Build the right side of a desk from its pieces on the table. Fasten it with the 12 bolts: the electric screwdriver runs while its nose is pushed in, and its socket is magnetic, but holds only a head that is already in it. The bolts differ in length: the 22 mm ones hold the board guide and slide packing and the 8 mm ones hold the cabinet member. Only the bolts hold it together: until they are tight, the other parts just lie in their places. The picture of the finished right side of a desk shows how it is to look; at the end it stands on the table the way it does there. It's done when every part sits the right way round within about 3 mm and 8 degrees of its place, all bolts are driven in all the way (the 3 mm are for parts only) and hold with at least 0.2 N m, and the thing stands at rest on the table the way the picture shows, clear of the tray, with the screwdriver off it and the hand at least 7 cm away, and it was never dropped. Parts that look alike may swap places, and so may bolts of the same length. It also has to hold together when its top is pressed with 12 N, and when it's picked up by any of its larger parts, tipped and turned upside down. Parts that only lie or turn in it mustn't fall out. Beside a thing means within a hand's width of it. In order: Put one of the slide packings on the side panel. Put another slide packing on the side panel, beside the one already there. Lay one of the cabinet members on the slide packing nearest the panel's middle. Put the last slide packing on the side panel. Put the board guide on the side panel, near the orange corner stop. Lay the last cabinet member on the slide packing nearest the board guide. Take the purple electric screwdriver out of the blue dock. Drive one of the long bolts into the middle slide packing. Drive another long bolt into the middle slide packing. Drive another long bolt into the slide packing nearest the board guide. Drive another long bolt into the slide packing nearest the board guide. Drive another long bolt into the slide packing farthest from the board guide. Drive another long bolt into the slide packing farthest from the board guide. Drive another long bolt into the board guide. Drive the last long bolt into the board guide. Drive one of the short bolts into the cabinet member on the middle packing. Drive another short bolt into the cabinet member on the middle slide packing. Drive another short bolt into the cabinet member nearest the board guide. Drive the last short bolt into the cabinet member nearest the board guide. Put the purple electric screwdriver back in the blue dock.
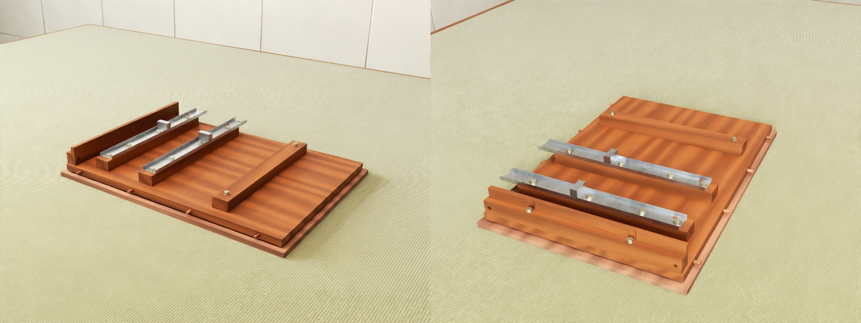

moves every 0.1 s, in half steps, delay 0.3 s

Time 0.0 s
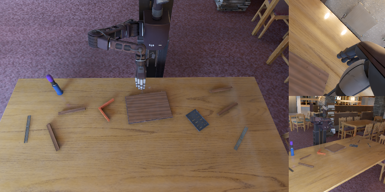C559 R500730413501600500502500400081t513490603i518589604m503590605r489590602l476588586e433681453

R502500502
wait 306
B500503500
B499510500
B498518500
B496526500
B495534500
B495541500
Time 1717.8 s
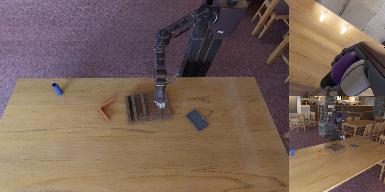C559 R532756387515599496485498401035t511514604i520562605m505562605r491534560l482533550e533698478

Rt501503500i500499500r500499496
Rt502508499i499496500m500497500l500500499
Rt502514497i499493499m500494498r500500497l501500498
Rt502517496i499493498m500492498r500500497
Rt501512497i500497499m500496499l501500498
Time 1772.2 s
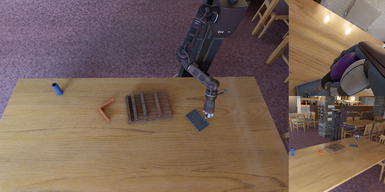C559 R607761373516599495472500404022t513521605i519554605m506557604r492536547l482535543e565708451

R524498514500524500500
R526498512500524502500
R524498506500520502500
R520496494
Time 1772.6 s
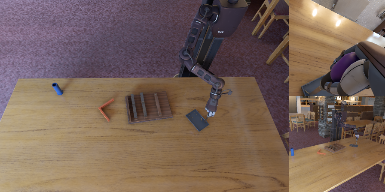C559 R611761375515599493456500410022t513521604i519554605m506557604r492536547l482535543e569710449

R516496490
Rt503518495
R504498500
hold
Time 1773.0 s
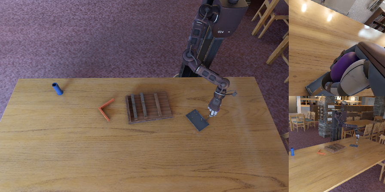C559 R615761374513599492448500414022t512521604i519554605m506557604r492536547l482535543e574711447

hold
hold
hold
hold
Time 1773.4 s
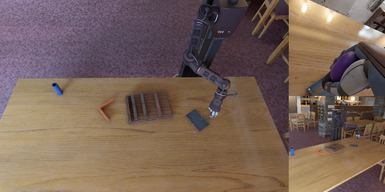C559 R615761374513599491448500414022t512521604i519554605m506557604r492536547l482535543e575711447

hold
hold
hold
hold
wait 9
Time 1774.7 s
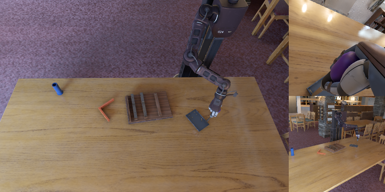C559 R615761374513599491448500414022t512521604i519554605m506557604r492536547l482535543e575711447

hold
Rt503518495
hold
hold
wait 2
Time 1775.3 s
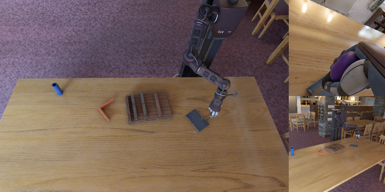C559 R615761374513599491448500414022t513521605i519554605m506557604r492536547l482535543e575711447

hold
hold
hold
hold
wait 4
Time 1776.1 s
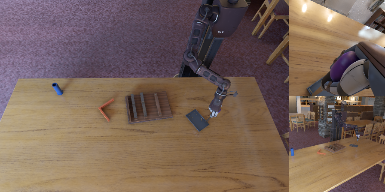C559 R615761374513599491448500414022t513521605i519554605m506557604r492536547l482535543e575711447

R502496502t501517495
hold
R502494502
R502492502
R500488502500500498500e496488498
R498486502
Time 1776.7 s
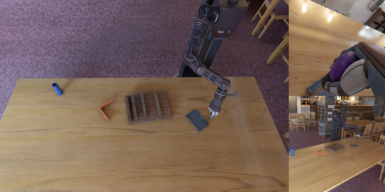C559 R615761374513599492448500414022t513521605i519554605m506557604r492536547l482535543e575711447

R496486500500500498500
R490488500500500496500
R488488496
R484490498498500494500
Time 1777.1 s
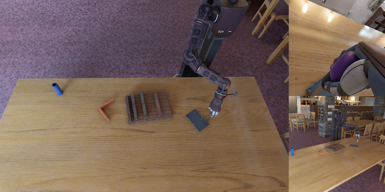C559 R615759373515599492448501414022t513521605i519554605m506557604r492536547l482535543e574709447

R486492498498500494500
R490496500
R496496502498500498500
hold
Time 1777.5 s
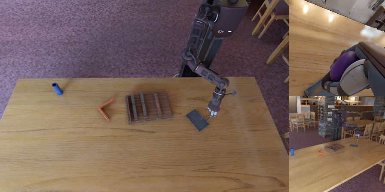C559 R611757373519598491448502414022t513521605i519554605m506557604r492536547l482535543e571709448

hold
hold
hold
hold
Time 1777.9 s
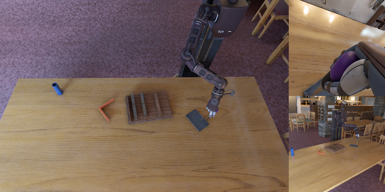C559 R611757373519598490448502414022t513521605i519554605m506557604r492536547l482535543e570709449

hold
hold
hold
hold
hold
hold
Rt500517495
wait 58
R498496502500502498500
R496496506498506496500
R490498512494510492500
R488498518490514490500
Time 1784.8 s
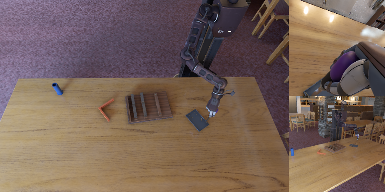C559 R611757373519598490448502414022t513521605i519554605m506557604r492536547l482535543e570709449

R480500524488520484500
R472502528486524478500
R466504531486526474500
R466504531486526474500
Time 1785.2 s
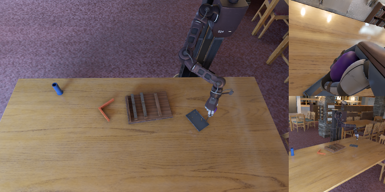C559 R609757374524596484442501418022t513521604i519554605m506557604r492536547l482535543e565711452

R466506531488526472500
R470510528490526472500e461514539
R468512526492526470500
R470512526492524470500
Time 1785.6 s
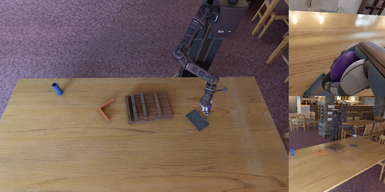C559 R603758380536588470429505429022t513521604i519554605m506557604r492536547l482535543e557716460

R470514526492522470500
R472518528492522470500
R472520526494522468500
R472520524495522466500m499489496
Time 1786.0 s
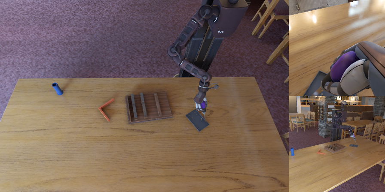C559 R596761384547578458420517442022t512521604i519554605m506557604r492536547l482535543e550718468

R474522524495522466500t502517495
R476524524497522466500
R478526520499520466500e482504532
R480524518500518468500
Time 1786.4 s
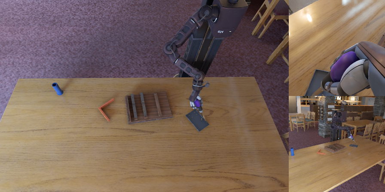C559 R591765388555565447418532453022t512521604i519554605m505557604r492536547l482535543e546721476

R482522518504520470500
R484522518508520470500e498518528
R486522516510520470500
R486524514512518468500e506526530
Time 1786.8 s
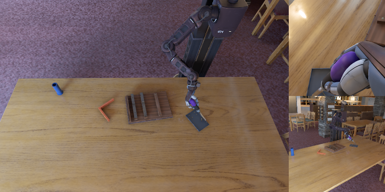C559 R587770392561551439422550464022t512521604i519554605m505557604r492536547l482535543e543723482

R486524514512518468500
R488526516512518468500e508524526
R490520514512516472500
R494518514510514476500
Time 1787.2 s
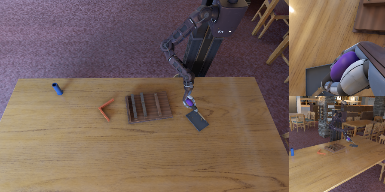C559 R584774395563542434431569478022t512521604i519554605m505557604r492536547l482535543e544727488

R494512508508510482500
R498510506506506488500
R498502502502502494500
hold
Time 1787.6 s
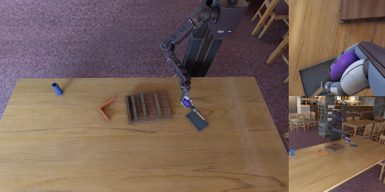C559 R582779397563535431443582490022t513522604i519554605m505557604r492536547l482535543e544729491

Rt501517495
R502498502500500500500
hold
hold
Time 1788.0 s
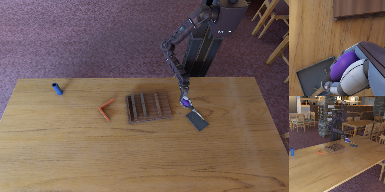C559 R581780397563534430446584492021t512522604i519554605m505557604r492536547l482535543e544729491

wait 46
Rm501489496
hold
hold
hold
hold
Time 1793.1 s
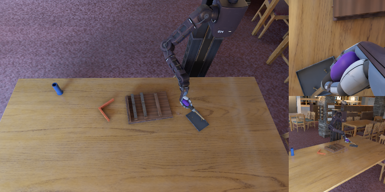C559 R581780397563534430446584492022t512522604i519554605m506557604r492536547l482535543e544729491

hold
hold
hold
hold
hold
Rt502517495
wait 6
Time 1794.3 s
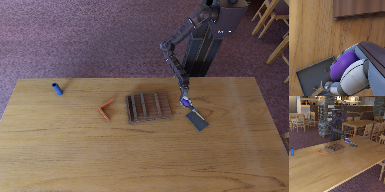C559 R581780397563534430446584492022t512522604i519554605m506557604r492536547l482535543e544729491

hold
R504498500t503517495
R506498500500502500500
R508500498
R508504498498502498500
R506506496
R506506496t501517495
R508506498
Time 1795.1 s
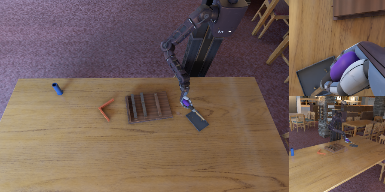C559 R582780397562534430446584493022t513521604i519554605m506557604r492536547l482535543e545730490

R510506498
R510504500
R508500498t502517495
R508498498
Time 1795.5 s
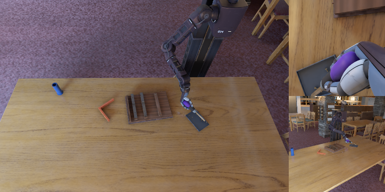C559 R583782396562533429447584493022t513521604i519554605m506557604r492536547l482535543e547731490

R506498496
R506498496
R504498496
R504498498m499488495
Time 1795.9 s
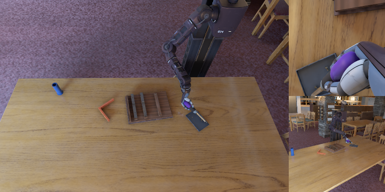C559 R584782395562533429447584492022t513522604i519554605m506557604r492536547l482535543e548732489

R504498498
R506498498
R504496496
R504496498
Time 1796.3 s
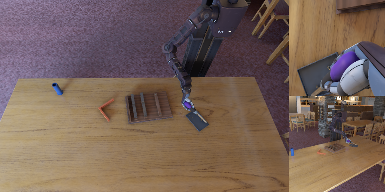C559 R585782394562533429447584493022t513521604i519554605m506557604r492536547l482535543e548732488

R504498498
hold
hold
hold
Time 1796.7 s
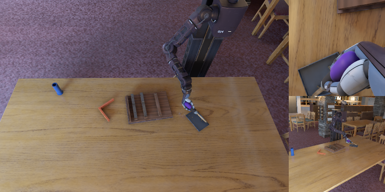C559 R585782394562533429447584493022t513521604i519554605m506557604r492536547l482535543e549732488

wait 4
R508498502498502502500
R510498500
R508500498500500500500
R500508492500494492500
R492518488502490482500
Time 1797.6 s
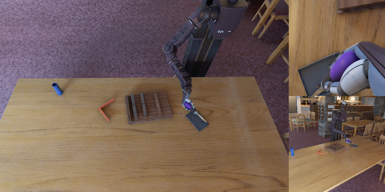C559 R585782394562533429446584493021t513521604i519554605m506557604r492536547l482535543e549733488

R490528494500496474500
R496530504498506472500
R508524516500516478500m499489496
R520508522508524486500
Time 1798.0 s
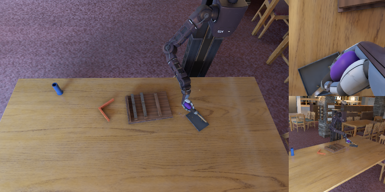C559 R584785393567527431455589491021t514521604i519554605m506557604r492536547l482535543e548731487

R524490516516522496500
R524474506524518506500e518516498
R514468490526506510500
R504474480524496506500t501517495
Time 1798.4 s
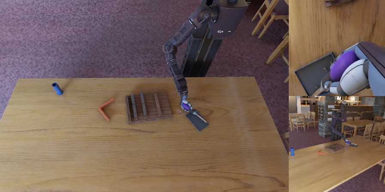C559 R585787396560523424464593500021t514522604i519554605m506557604r492536547l482535543e550735491

R494494476516488496500
R488512480508486486500t500517495
R490526492502494476500
R496530504500504472500
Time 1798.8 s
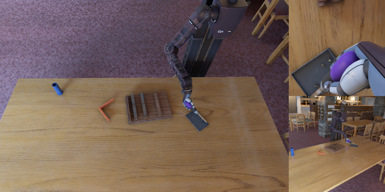C559 R585783394560536428461591514021t514521604i519554604m506557604r492536547l482535543e551734485

R508526516502516476500
R518508522508524486500
R524492516516522496500
R522474504524516506500
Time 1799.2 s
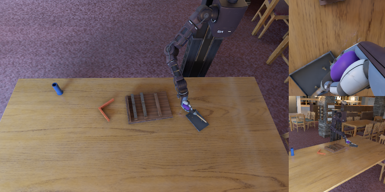C559 R583788394565528429475596514021t514522604i519554604m506557604r492536547l482535543e552735486

R514468488526504510500
R506472480526496508500
R496490476518488498500i499495499
R490510480508486486500
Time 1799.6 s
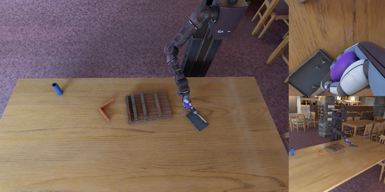C559 R586786396556535425479594528021t513521604i519554604m506557604r492536547l482535543e552734485

R490526492502494476500
R498534506498506472500
R508526516502516476500
R518512522508522484500
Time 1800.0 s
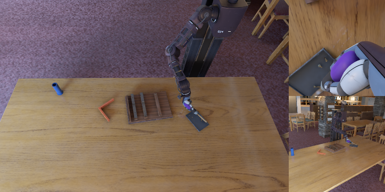C559 R584785393562539432480592535021t513521604i519554605m506557604r492536547l482535543e554733480

R524488516518522496500
R524474506524518506500t500517495
R514470490526506510500
R504476478524494508500e507470444
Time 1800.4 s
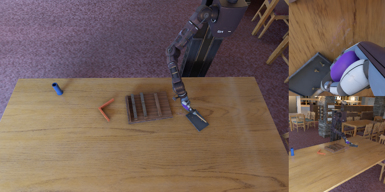C559 R585789396559533426497592539022t513521604i519554605m506557604r492536547l482535543e554735484

R494492474518486498500
R488510478510486486500
R492526492502494476500
R498532506498506472500
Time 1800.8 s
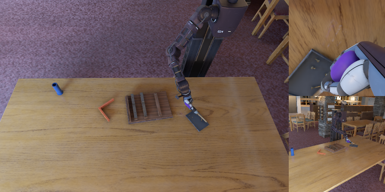C559 R586784395556546431494585553021t513521604i519554605m506557604r492536547l482535543e555730476

R510522516502516478500
R520508522508524486500
R524488516516522498500
R522474506524516506500
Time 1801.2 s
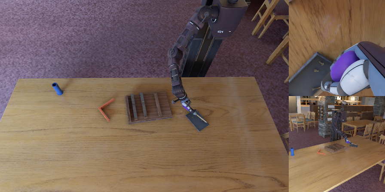C559 R583789394563538433507584554021t513521604i519554605m506557604r492536547l482535543e557733476

R514470488526504508500t500517495
R504476478524494506500e513466442
R496490476518488498500e517464440
R490510480510488486500
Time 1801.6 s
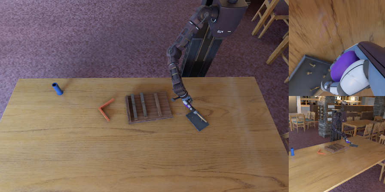C559 R586786397555545430515577562021t513521604i519554605m506557604r492536547l482535543e556732476

R492526494502496476500e522488468
R498534506498506472500
R508524516502516478500
R518510520508522486500e484516530
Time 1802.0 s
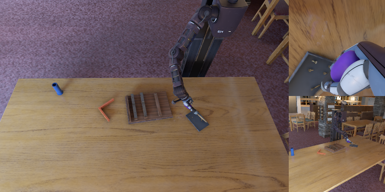C559 R584786394562549438514570570021t513521604i519554605m506557604r492536547l482535543e559727467

R522488516516522498500t499517495
R522474506524516506500
R516470492526506508500
R508472482524496508500t500517495e519462444
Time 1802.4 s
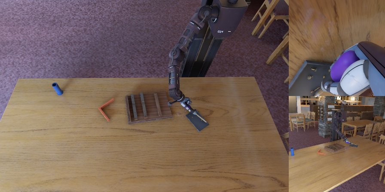C559 R585789396561543433530566569021t513521604i519554605m506557604r492536547l482535543e557729471

R502484482516492504500
hold
hold
R506498500502500502500
